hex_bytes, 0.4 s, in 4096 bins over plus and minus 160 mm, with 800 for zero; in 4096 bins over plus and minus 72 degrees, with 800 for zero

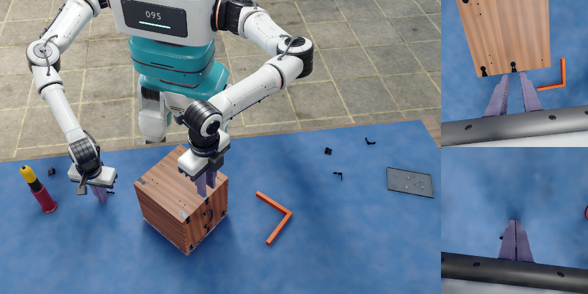R -375 1078 659, -3 100 5, -98 -4 18, 1. L -32 833 542, 0 100 0, 65 0 76, 23. Base. Camera 1091, 0 78 63, 100 -1 0

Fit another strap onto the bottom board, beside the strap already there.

7E97E27098107FB845FFF9B48967788028B0912CDB800800800
